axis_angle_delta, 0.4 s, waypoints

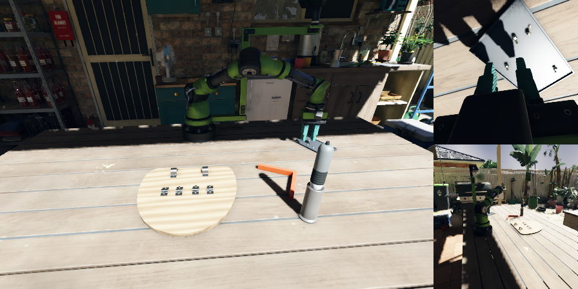R 151 477 36, 1 0 -100, 14 99 0, 30. Camera 906 29 422, -88 5 -47, 7 100 -2

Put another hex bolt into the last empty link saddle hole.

position: 0.0 0.0 -0.4; rotation: 0.96 0.06 -0.28 0.2; gripper: 2.3
